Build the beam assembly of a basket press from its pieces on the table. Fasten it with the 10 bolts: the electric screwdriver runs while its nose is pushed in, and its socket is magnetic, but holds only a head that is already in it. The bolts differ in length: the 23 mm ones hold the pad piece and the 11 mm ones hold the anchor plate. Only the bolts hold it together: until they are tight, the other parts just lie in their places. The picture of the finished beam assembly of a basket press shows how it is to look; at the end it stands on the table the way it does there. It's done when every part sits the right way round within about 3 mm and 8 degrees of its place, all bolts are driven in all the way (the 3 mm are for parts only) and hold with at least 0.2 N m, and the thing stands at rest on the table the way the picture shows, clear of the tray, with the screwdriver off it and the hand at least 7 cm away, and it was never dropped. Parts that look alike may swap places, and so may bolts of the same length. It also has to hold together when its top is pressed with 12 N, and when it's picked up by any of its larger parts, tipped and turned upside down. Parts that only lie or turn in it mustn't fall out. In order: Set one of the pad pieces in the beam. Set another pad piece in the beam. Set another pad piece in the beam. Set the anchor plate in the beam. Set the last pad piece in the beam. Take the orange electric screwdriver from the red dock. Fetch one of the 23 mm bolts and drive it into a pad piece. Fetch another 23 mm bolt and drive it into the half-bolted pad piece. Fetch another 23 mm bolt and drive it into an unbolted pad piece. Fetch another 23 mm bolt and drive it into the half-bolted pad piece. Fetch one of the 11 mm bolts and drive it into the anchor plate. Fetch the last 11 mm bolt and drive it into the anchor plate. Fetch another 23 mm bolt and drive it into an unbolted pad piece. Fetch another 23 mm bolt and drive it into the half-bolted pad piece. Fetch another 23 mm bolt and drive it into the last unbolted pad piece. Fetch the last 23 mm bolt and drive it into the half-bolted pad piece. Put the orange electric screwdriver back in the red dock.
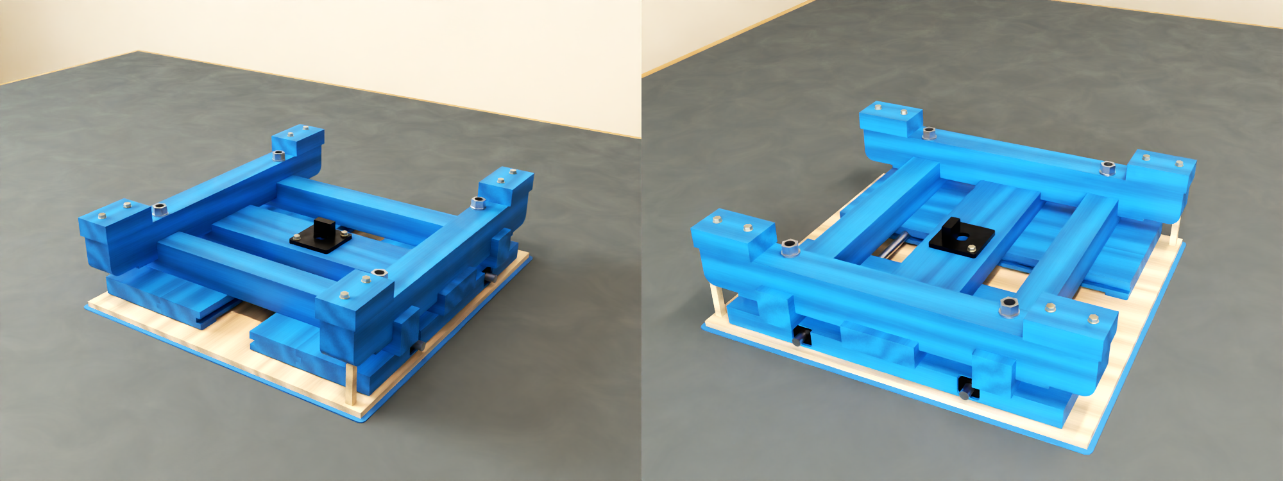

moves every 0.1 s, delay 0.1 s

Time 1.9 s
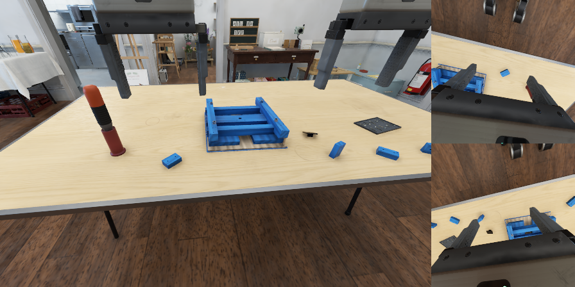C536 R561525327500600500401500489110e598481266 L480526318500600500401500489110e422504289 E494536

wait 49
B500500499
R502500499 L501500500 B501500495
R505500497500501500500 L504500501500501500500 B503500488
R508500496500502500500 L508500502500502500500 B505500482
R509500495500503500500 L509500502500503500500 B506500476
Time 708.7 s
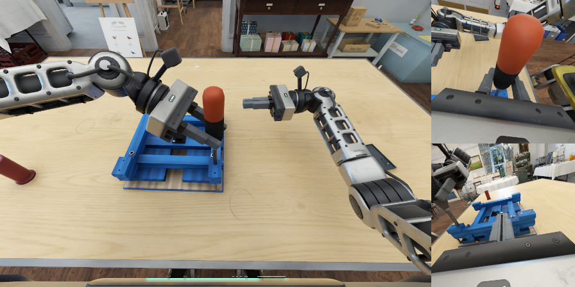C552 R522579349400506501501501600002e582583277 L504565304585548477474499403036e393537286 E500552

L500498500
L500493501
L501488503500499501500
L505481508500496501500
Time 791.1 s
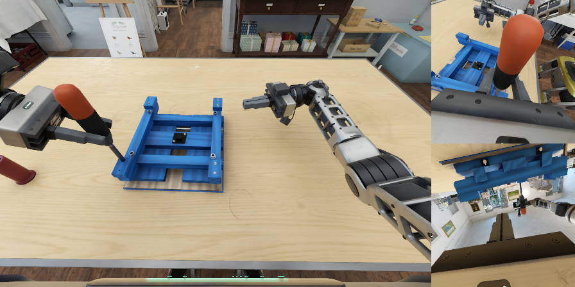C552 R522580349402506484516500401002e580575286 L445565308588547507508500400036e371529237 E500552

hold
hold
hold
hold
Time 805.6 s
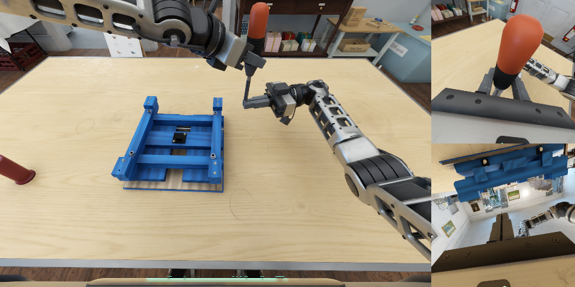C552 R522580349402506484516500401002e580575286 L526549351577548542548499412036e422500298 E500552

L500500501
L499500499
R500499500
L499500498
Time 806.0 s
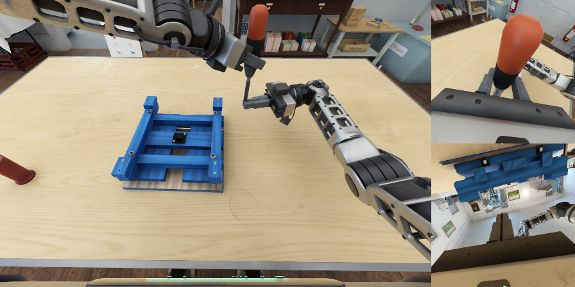C552 R522580349402506484516500401002e580575286 L526549352577548542548499412036e421501299 E500552

L500501498
L501501499
L502501499
L502501499
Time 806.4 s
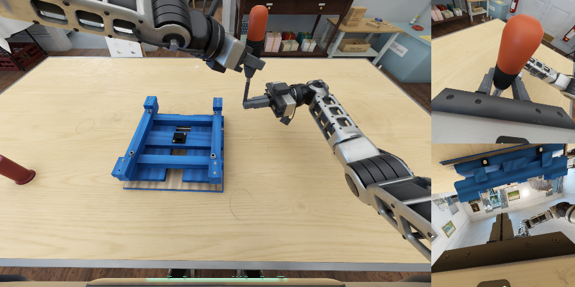C552 R522580349402507484516500401002e580575286 L526549351577548542548499412036e421502299 E500552

L501502500500500500500
hold
L500501501
L500501501
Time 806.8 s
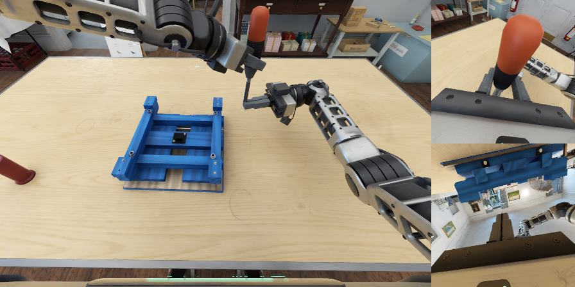C552 R522580349402507484516500401002e580575286 L526550351576549542548500413036e421502299 E500552

L500502500
L500503500
L500504500
L501504500
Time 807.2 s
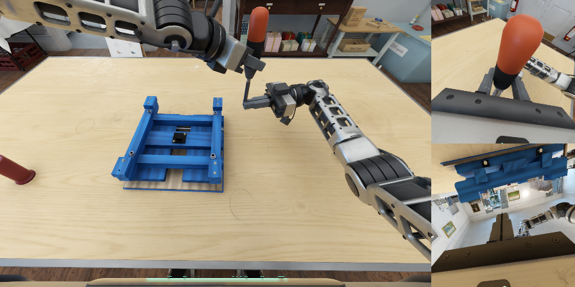C552 R522580349402507484516500401002e580575286 L526550351577549542548500413036e421502299 E500552

hold
hold
hold
L499500500
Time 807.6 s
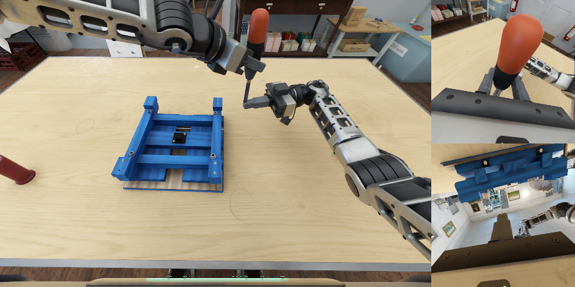C552 R522580349402507484516500401000e580575286 L526551351577549542548500412036e421503299 E500552

L499498500e501495499
hold
hold
hold
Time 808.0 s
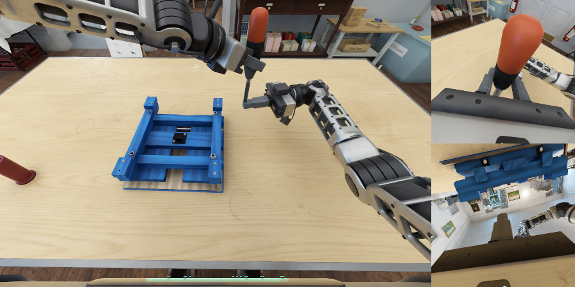C552 R522580349402507484516500401000e580575286 L526550351577548542548499412036e422502299 E500552

hold
hold
hold
hold
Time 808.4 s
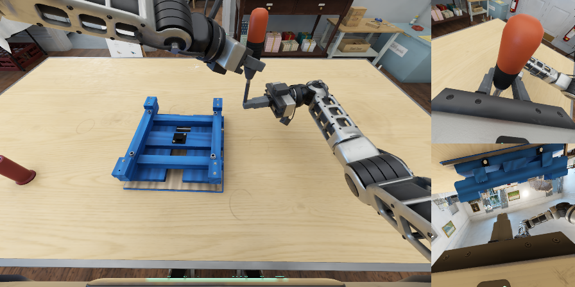C552 R522580349402507484516500401000e580575286 L526550351577548542548499412036e421502299 E500552

hold
hold
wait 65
R500499500500500500514
R500499500500500500510 L499500500
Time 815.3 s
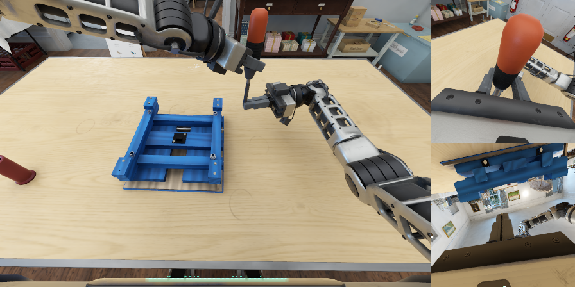C552 R522580349402507484516500401007e580575286 L526550351577548542548499412036e421502299 E500552

L500497500
hold
hold
R502501500
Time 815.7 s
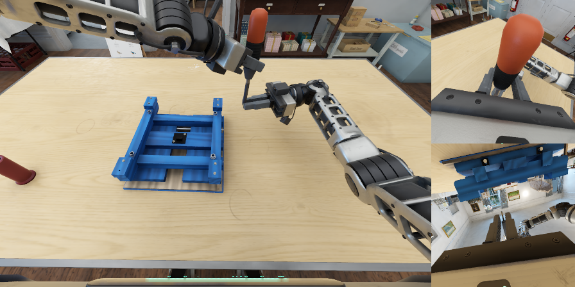C552 R522580349402507484516500401012e580575286 L526550352577549542548499413036e422501299 E500552

R505501501
R510499501 L499497499
R513497500500500500506 L496495497
R514492498 L491493494500501500500e491495494
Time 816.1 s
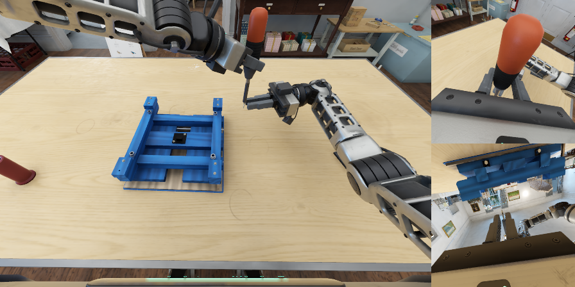C552 R525580349402507484516500401016e581574286 L526550351577549542548499412036e421501299 E500552

R515486496500500500513 L485492492500503500500e484498492
R514480491 L479492487500504500500
R512475486500500500517 L472492482500505500500
R508471482 L467492479500507500500
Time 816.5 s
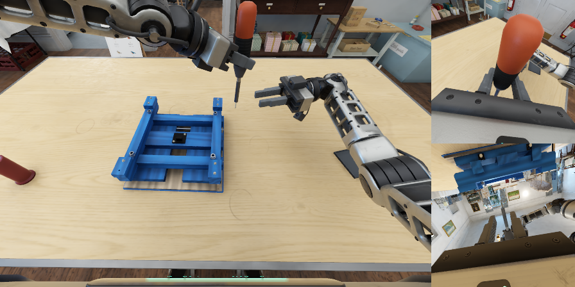C552 R531573346402507484516500401045e586574284 L518547347578549539545499410036e414500295 E500552

R505470480500500500512 L462495477500508500500
R503473483 L461496475500508500500
R503479486e506502492 L461497474500508500500
R502485489 L461498474499508500500
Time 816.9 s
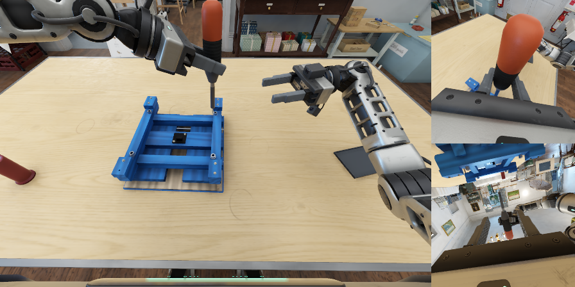C552 R534560339401507484516500401060e593575278 L501544336582549530534500406036e395511286 E500552

R501490493 L460500474499507500500
R500495496 L459501474500507500500
L459502474500508500500
R500500500 L459502474500508500500
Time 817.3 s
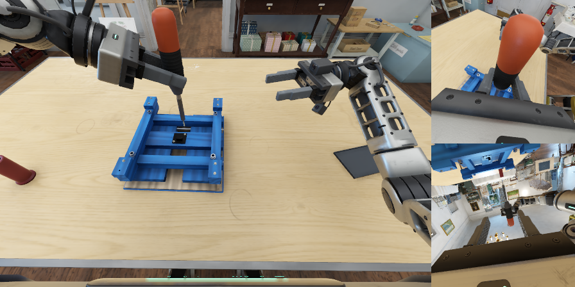C552 R534557336402507484516500401060e594576276 L483545325585549520524500403036e381521271 E500552

L459502473500508500500
L459504473499508500500
L460506475499508500500
L462507476500508500500
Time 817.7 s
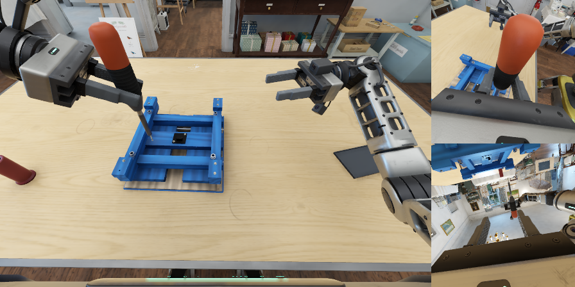C552 R534557336402507484516500401060e594576277 L465546313587549510512500401036e373526253 E500552

L464508477500507500500
L469509481499506499500
L475510486499505499500
L483511491499503500500
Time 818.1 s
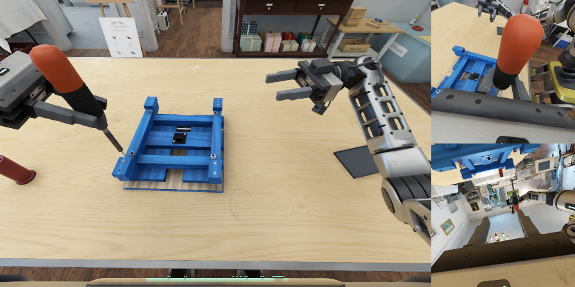C552 R534557336402507484516500401060e594576277 L450550304588548502502500400036e371528239 E500552

L489511494
L495510497499501501500
L498508500
L500506501
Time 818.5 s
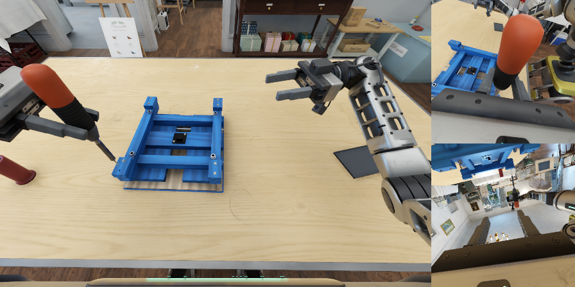C552 R534557336402507484516500401060e594576277 L446554302588548499500499400036e371528235 E500552

L500505501
hold
hold
hold
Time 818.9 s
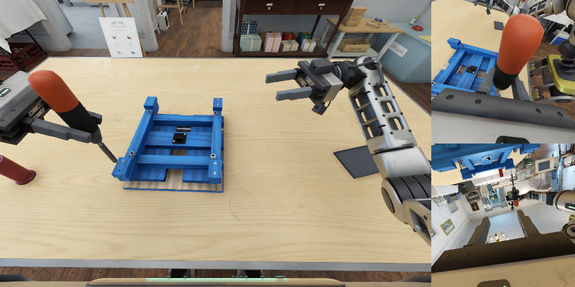C552 R534557336402507484516500401060e594576277 L446556303587548499500499400036e371528236 E500552

hold
hold
hold
hold
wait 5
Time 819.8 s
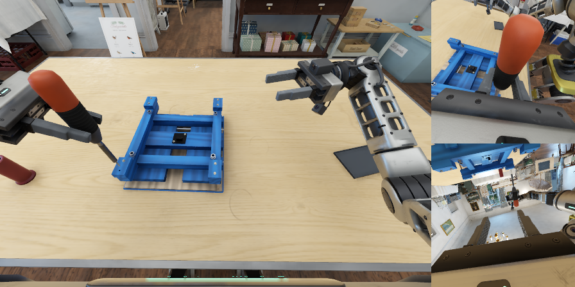C552 R534557336402507484516500401060e594576277 L446556303587548499500499400036e371528236 E500552

hold
hold
hold
hold
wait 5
